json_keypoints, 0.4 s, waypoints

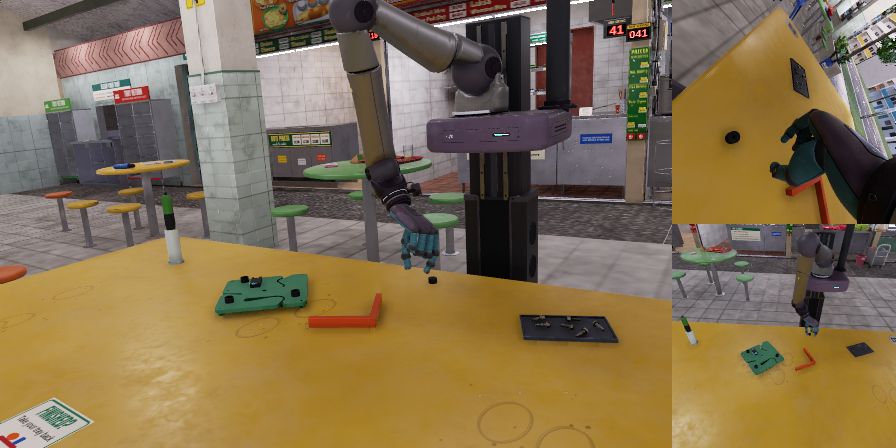R 308 -53 61, 23 -4 -97, 17 99 0, 21, tips 15 22 124, 16 72 125, 6 43 74, -9 40 66, -21 39 59. Base. Camera 1306 466 421, -79 -58 -22, -57 81 -8
{"arm": {"points": [280.2, -47.8, 178.0, 304.6, -72.8, 61.3, 311.6, -32.3, 61.4], "thumb": [15.4, 21.6, 124.4], "index": [15.5, 71.8, 125.4], "middle": [6.5, 43.4, 74.1], "ring": [-9.5, 39.6, 66.2], "little": [-20.8, 38.9, 59.4]}, "base": [0.0, 0.0, 0.000]}

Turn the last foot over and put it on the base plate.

{"arm": {"points": [200.3, -63.7, 154.0, 252.3, -69.1, 44.1, 240.0, -29.9, 44.0], "thumb": [15.4, 21.7, 124.4], "index": [15.5, 72.0, 125.6], "middle": [5.7, 43.6, 74.2], "little": [-20.6, 38.9, 59.4]}, "base": [0.0, -0.1, 0.000]}
